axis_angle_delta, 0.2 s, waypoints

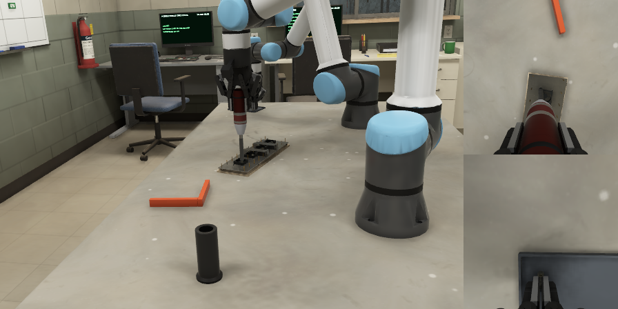R 511 -676 28, 0 -2 -100, 93 -37 0, 2. L 435 119 204, 0 -1 -100, 98 -17 0, 36. Camera 209 1367 463, 19 -93 -31, -98 -18 -5

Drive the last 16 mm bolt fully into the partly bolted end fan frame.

right position: 0.0 0.0 0.8; gripper: 0.0
left position: 0.0 0.0 -0.4; rotation: 0.40 -0.14 0.91 0.3; gripper: 2.7
